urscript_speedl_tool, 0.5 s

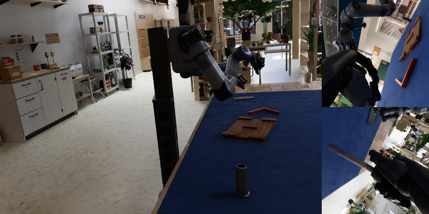R 626 274 1768, 95 31 -10, 2 25 97, 0, tips 68 95 79, 23 31 74, 6 27 63, -12 25 62. L 539 447 1979, 48 66 -58, 15 59 80, 0, tips 17 -41 107, 24 -52 109, 6 -44 68, -13 -41 60. Base. Camera 576, -3 25 97, 99 11 0

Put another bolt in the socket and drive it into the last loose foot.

speedl(in_tool([-0.095, 0.023, -0.100, -0.37, -0.08, 0.15]), a=5) # right
rq_move(255) # right
set_thumb([0.000, 0.000, 0.000]) # right
set_index([0.000, 0.000, 0.000]) # right
set_middle([0.000, 0.000, 0.000]) # right
set_ring([0.000, 0.000, 0.000]) # right
speedl(in_tool([-0.008, -0.171, 0.049, 0.47, -0.35, 0.36]), a=5) # left
rq_move(254) # left
set_thumb([0.000, 0.000, 0.000]) # left
set_index([0.000, 0.000, 0.000]) # left
set_middle([0.000, 0.000, 0.000]) # left
set_ring([0.000, 0.000, 0.000]) # left
set_base([0.000, 0.000, 0.000])
